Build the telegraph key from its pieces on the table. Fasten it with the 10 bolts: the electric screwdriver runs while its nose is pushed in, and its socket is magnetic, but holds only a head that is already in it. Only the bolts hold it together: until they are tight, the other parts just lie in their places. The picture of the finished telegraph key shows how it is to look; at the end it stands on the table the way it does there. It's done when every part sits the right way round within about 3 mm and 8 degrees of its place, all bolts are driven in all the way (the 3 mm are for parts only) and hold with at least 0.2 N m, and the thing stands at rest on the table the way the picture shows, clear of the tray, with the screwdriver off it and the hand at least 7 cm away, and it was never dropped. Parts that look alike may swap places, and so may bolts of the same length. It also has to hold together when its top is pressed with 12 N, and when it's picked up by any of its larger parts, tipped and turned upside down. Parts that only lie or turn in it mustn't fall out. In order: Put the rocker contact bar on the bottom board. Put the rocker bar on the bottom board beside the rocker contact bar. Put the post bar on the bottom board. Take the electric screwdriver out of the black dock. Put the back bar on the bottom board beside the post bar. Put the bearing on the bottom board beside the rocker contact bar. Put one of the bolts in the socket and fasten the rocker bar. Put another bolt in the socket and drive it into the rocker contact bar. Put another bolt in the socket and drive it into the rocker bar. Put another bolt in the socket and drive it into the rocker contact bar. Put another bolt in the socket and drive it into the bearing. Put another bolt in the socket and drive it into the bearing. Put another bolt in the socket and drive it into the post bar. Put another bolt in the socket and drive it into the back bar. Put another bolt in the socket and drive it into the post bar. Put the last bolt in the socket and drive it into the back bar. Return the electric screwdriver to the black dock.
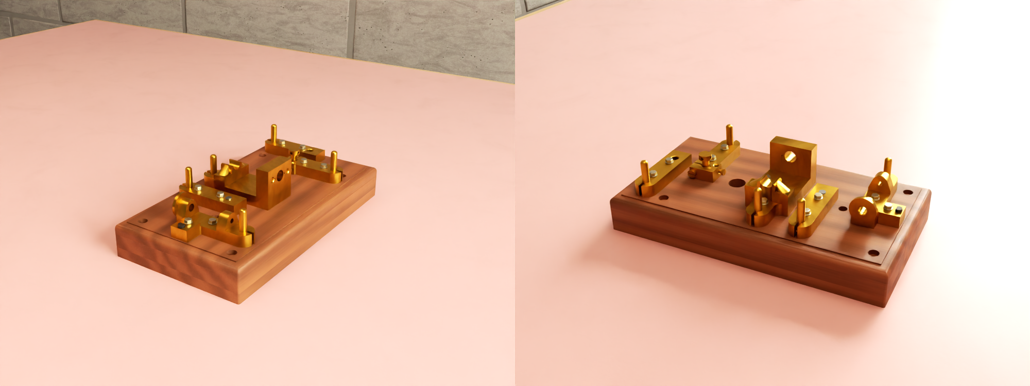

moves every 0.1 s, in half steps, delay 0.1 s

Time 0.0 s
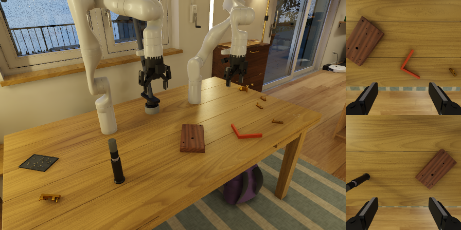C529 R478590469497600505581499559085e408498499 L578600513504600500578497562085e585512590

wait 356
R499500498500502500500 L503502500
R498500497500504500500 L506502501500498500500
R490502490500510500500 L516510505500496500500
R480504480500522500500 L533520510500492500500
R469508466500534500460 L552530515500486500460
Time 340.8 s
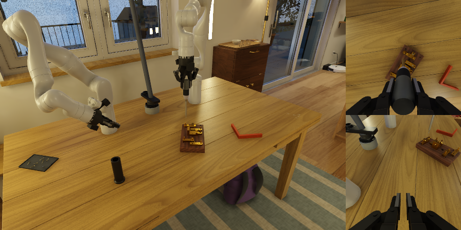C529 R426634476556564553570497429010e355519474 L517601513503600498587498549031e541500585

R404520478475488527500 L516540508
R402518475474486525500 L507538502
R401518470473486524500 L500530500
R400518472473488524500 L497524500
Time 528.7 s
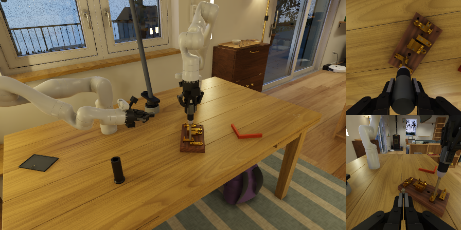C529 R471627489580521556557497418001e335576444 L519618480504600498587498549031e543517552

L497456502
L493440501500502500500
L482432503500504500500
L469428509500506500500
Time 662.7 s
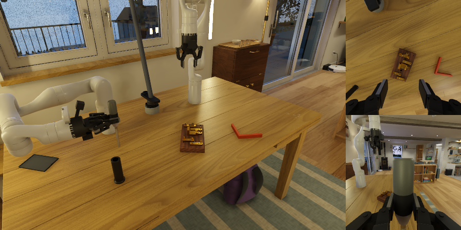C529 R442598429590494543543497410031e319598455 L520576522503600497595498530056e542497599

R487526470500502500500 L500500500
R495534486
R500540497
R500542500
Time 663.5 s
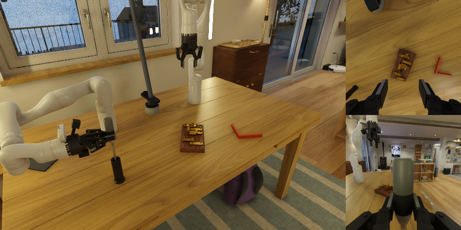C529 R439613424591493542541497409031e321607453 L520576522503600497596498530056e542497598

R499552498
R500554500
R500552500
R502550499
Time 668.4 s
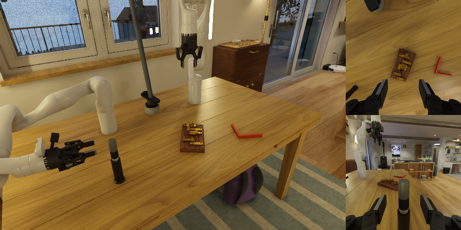C529 R422621416591493542542497409061e321611453 L520576522503600497596498530056e542497598

done
